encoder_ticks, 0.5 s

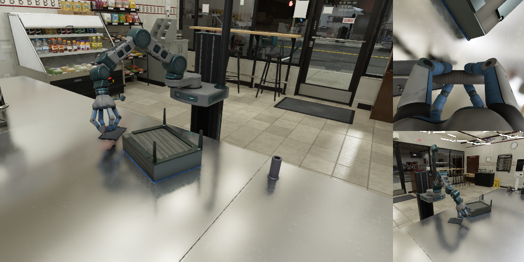R joints 2 14 49 82 -29 39 16, 722 -12 837, 19 33 -92, 97 -23 12, 43, tips 0 -32 156, 31 0 156, 0 31 156, -30 0 155. Torso joints 579. Base. Camera 1423 970 1358, -76 -50 -41, -57 82 5
2070,2212,2608,2985,1719,2490,2228,43,0,-32,156,31,0,156,0,31,156,-30,0,155,579,0,0,2048

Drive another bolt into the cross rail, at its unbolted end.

2066,2195,2628,2917,1718,2539,2267,29,1,-14,148,-4,2,136,9,-2,137,-2,2,140,579,0,0,2048
